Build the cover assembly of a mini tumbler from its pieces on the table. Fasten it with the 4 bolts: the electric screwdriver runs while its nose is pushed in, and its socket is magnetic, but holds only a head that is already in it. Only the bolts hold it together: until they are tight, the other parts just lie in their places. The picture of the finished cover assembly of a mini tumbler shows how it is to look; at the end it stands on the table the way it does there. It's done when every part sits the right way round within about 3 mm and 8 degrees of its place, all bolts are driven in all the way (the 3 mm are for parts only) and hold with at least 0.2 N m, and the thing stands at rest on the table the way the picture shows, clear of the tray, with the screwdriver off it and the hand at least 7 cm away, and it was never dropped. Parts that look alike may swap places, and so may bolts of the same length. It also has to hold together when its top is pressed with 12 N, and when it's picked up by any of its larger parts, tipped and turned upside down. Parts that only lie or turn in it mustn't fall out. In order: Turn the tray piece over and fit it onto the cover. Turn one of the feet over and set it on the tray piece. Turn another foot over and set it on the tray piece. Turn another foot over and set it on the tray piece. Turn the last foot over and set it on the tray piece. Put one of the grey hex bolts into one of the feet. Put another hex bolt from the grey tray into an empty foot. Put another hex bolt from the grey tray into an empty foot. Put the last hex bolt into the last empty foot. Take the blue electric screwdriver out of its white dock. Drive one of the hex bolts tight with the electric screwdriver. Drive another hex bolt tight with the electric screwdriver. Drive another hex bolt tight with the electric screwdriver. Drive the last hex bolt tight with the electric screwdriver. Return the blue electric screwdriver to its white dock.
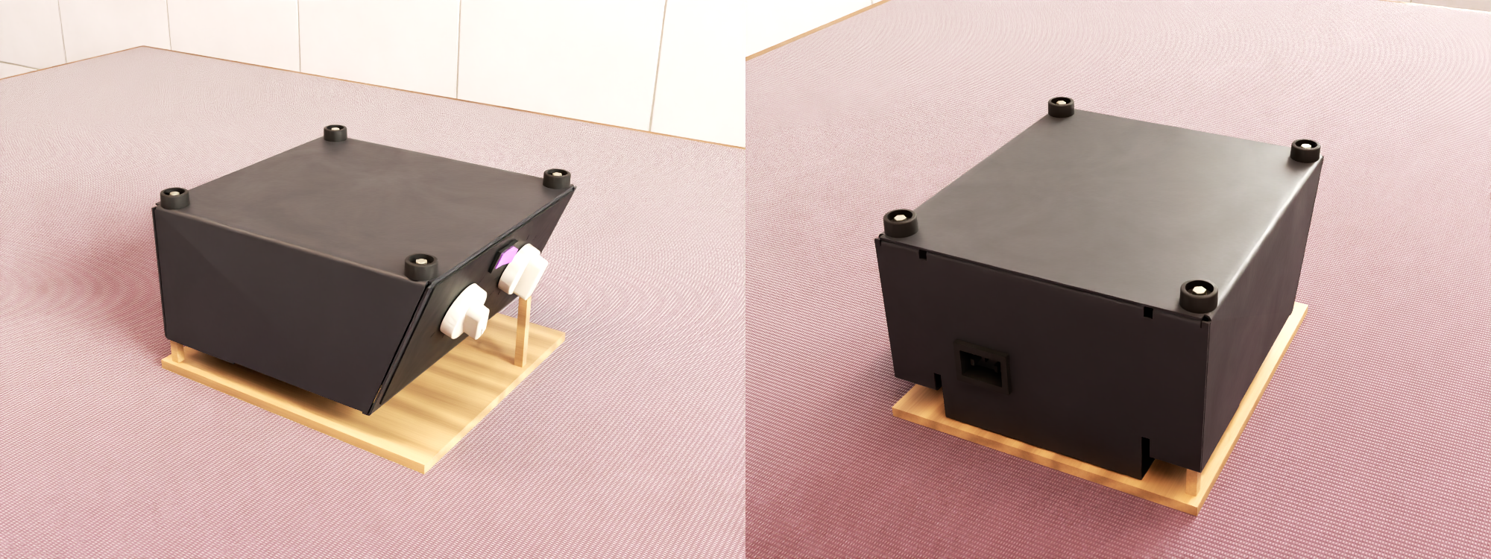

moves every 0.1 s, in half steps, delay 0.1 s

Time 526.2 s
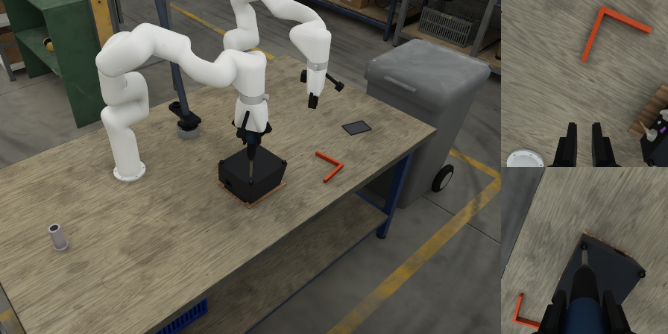C541 R501720536501600500406501533034e399658570 L562733615501600498465499406014e498654700

hold
hold
hold
R500498500
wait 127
R500500500500498500500
R500504500
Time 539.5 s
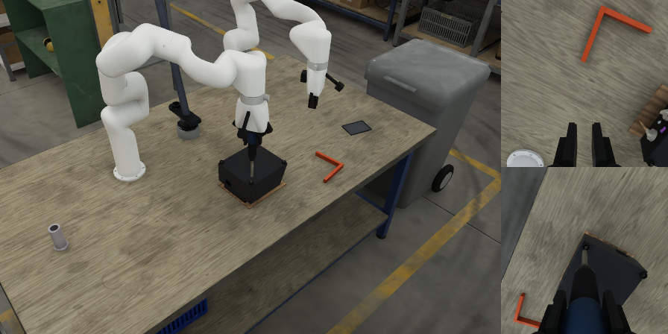C541 R501720536501600499406501533034e399658570 L562733615501600498465499406014e498654700

R498510499
R496514499
R495516497
R498514499
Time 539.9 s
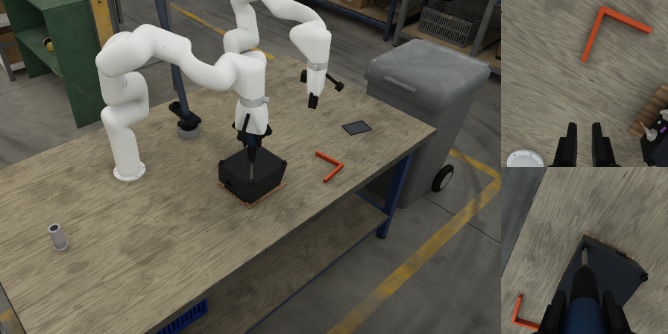C541 R500723535501600500405501532034e399657570 L562733615501600498465499406014e498654700

R499512496
R499508498
hold
hold
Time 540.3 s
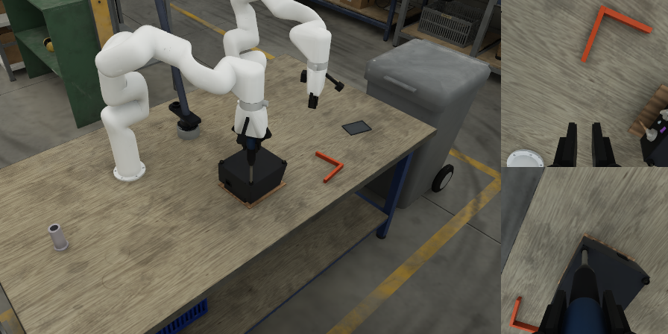C541 R500725535501600500405501533034e399657570 L562733615501600498465499406014e498654700

hold
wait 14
R501500502
hold
hold
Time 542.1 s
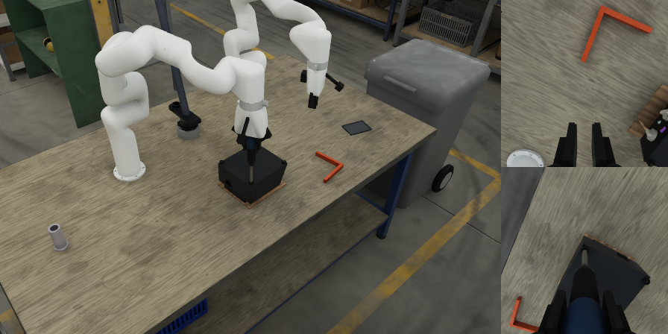C541 R500725535501600500405501533034e399657570 L562733615501600498465499406014e498654700

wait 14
R500500500
R500502500
R500504500
R500504500
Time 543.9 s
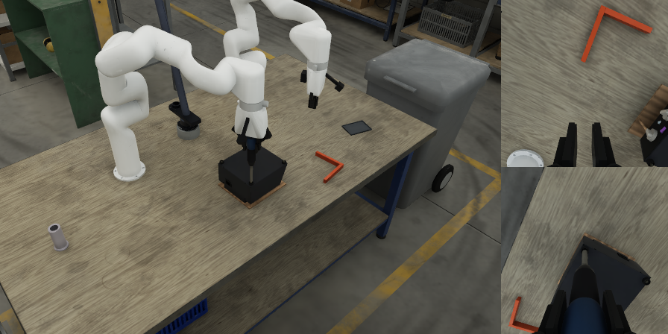C541 R500725535501600499405501533034e399657570 L562733615501600498465499406014e498654700

hold
R501502498
hold
hold
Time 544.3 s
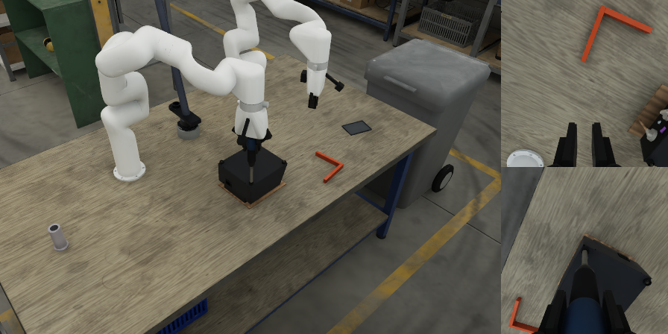C541 R501726535501600500405501533034e399658570 L562733615501600498465499406014e498654700

hold
hold
hold
hold
hold
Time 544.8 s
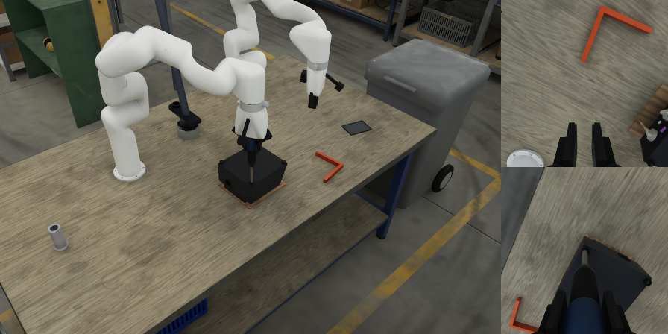C541 R501726535501600500405501533034e399658570 L562733615501600498465499406014e498654700

hold
R500502500
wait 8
R500504500
R498506501
hold
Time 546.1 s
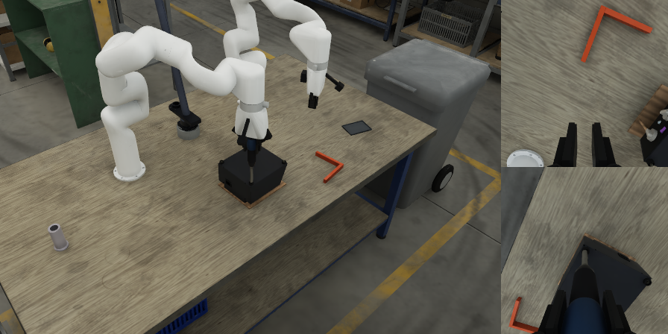C541 R501726535501600500405502533034e399658570 L562733615501600498465499406014e498654700

R498508501
hold
R500508500
R500508500
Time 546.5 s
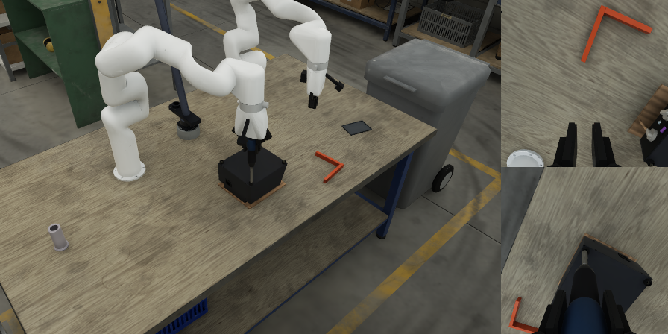C541 R501726535501600499405502533034e399657570 L562733615501600498465499406014e498654700

hold
R501510504
hold
hold
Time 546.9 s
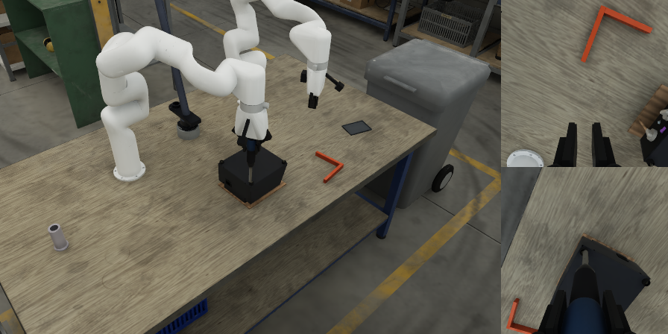C541 R501726535502600499405502533034e399658570 L562733615501600498465499406014e498654700

hold
hold
R498508499
hold
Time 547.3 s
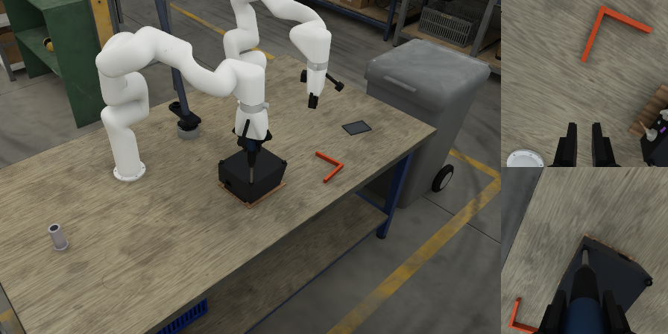C541 R501727535501600500405501532034e399658570 L562733615501600498465499406014e498654700

R498510499
hold
hold
hold
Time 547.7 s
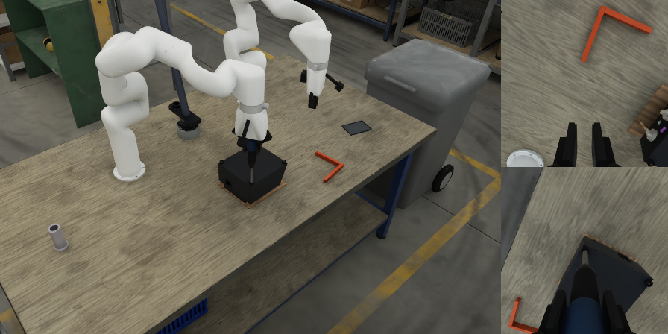C541 R501727535501600500405501533034e399658570 L562733615501600498465499406014e498654700

hold
R498510499
hold
hold
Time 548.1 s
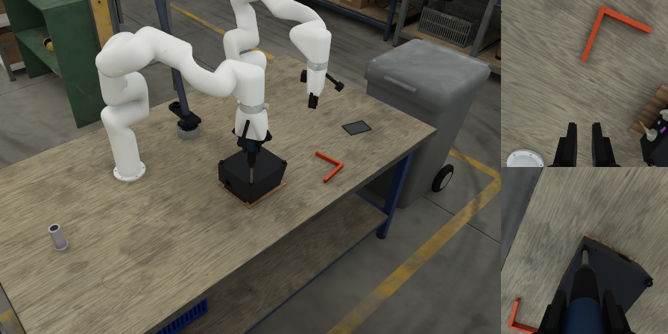C541 R501727535502600500405502532034e399658570 L562733615501600498465499406014e498654700

hold
hold
R500510500
hold
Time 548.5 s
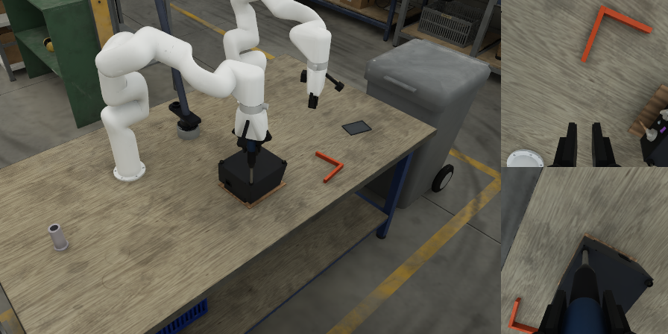C541 R501727535502600500405502533034e399658570 L562733615501600498465499406014e498654700

hold
R498508499
hold
R498510499
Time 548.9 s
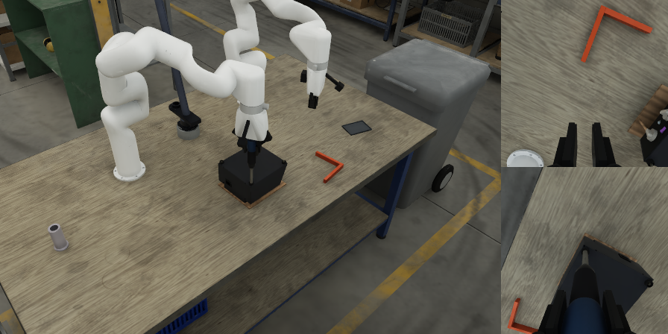C541 R501728535502600500405501532034e399658570 L562733615501600498465499406014e498654700

hold
hold
hold
hold
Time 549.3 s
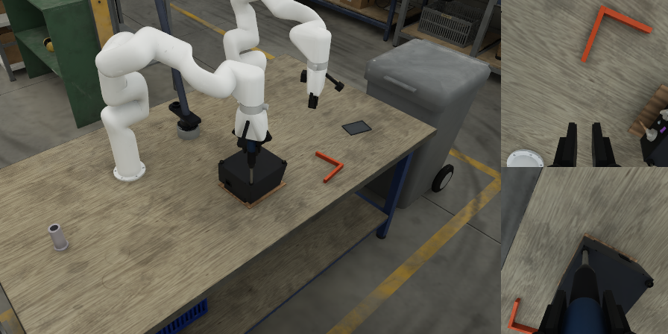C541 R501728535502600500405502533034e399658570 L562733615501600498465499406014e498654700

hold
R499510498
hold
hold
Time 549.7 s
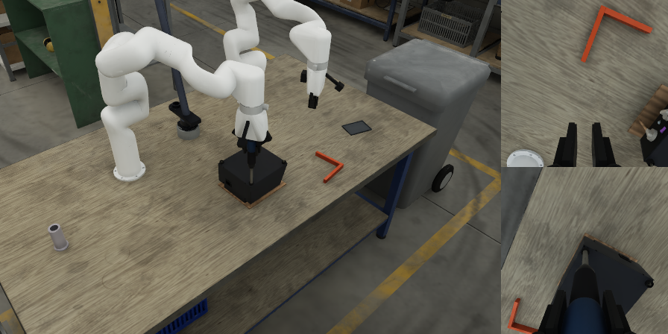C541 R501728535501600500405501533034e399658569 L562733615501600498465499406014e498654700

hold
hold
hold
hold
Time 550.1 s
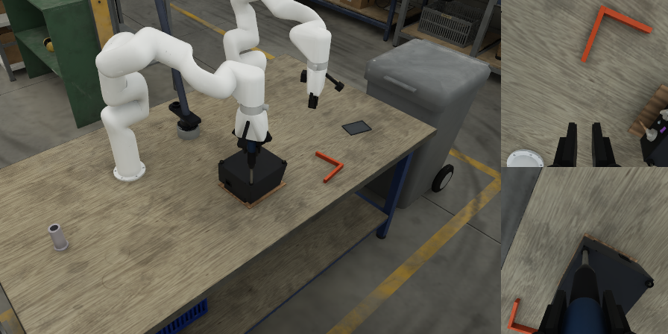C541 R501728535501600500405501533034e399658569 L562733615501600498465499406014e498654700

hold
hold
hold
R498508501
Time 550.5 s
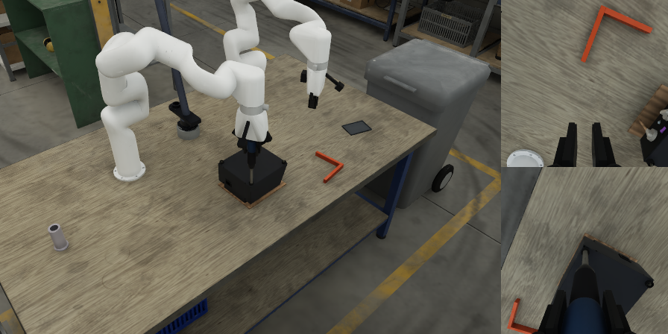C541 R501728535501600500405501532034e399658569 L562733615501600498465499406014e498654700

R498510501
hold
hold
hold
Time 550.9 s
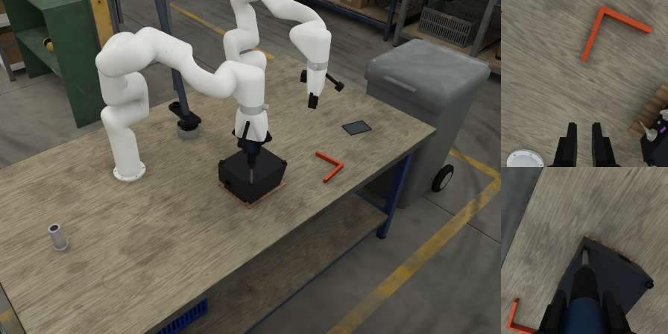C541 R501728535501600500405501532034e399658570 L562733615501600498465499406014e498654700

hold
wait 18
R499506498
R499502498
R500492500
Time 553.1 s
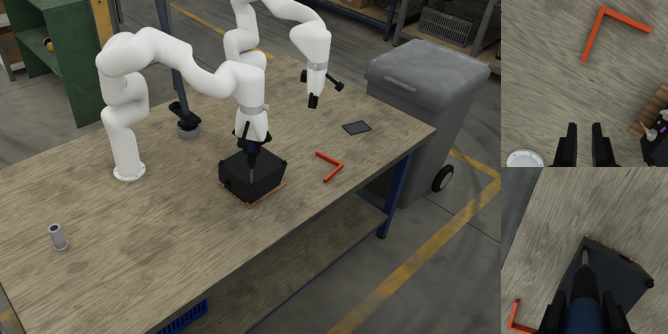C541 R501728535501600500405501533034e399658569 L562733615501600498465499406014e498654700

R499482502
R501470512498498501500
R503458526499494502500
R507462550500488500500
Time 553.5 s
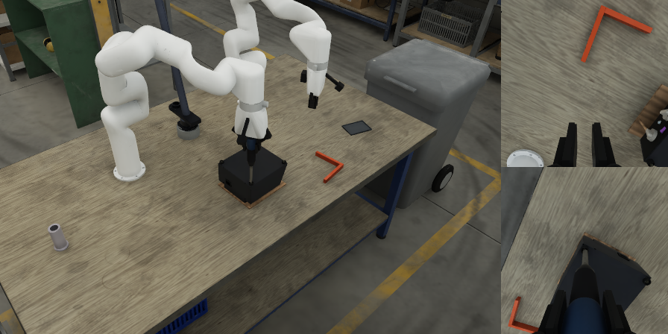C541 R501723537501600499405501531034e399657571 L562733615501600498465499406014e498654700

R506476569500482500500
R510486582500478500500
R510494591500478500500
R510494591502478499500
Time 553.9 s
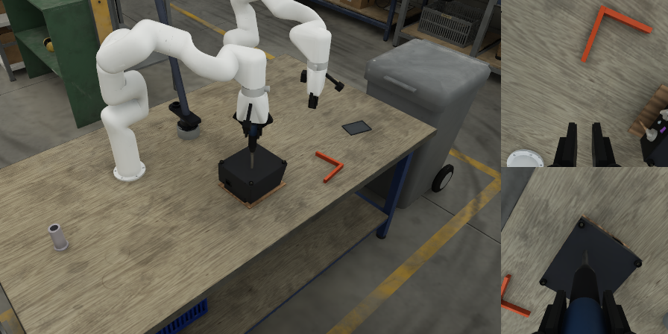C541 R502720553501600499402501518034e397656575 L562733615501600498465499406014e498654700

R509496593502476499500
R508496591500476500500
R509494595500476500500
R509494593500476500500
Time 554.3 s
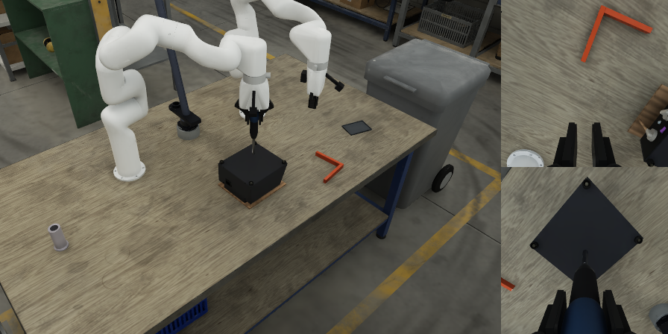C541 R503720574501600500400501499034e396656578 L562733615501600498465499406014e498654700

R508496589502476499500
R507496585502478499500
R507496577502480499500
R504498553500486500500
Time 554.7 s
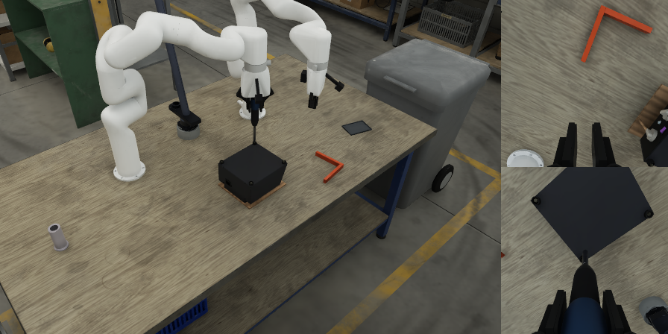C541 R504719591501600501401501484034e397656580 L562733615501600498465499406014e498654700

R503496532500492500500
R502498516
R502498508
hold
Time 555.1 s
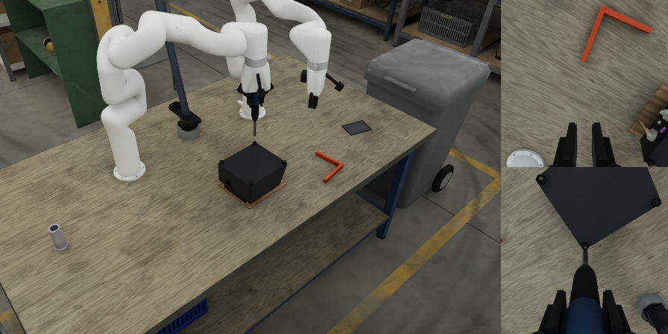C541 R504719594501600501402501482034e398656580 L562733615501600498465499406014e498654700

hold
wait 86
R500500500
R499504498
R499512496
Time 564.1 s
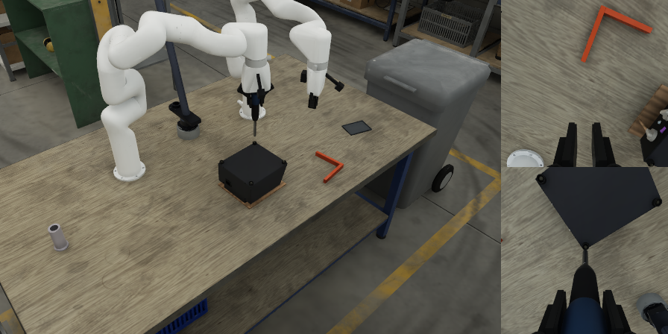C541 R504720594501600501402501482034e398656580 L562733615501600498465499406014e498654700

R501518496
R501520496
R499516498
R498512499
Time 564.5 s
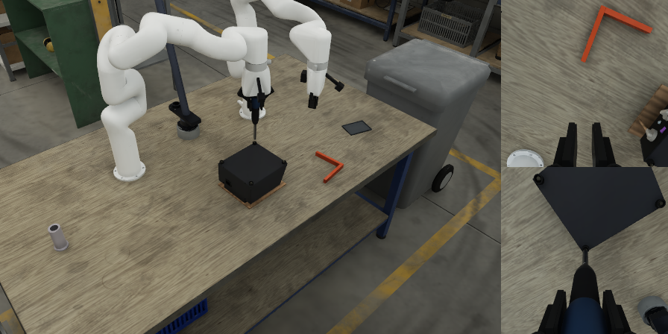C541 R504724593501600501402501482034e398656580 L562733615501600498465499406014e498654700

R500506500
hold
hold
hold
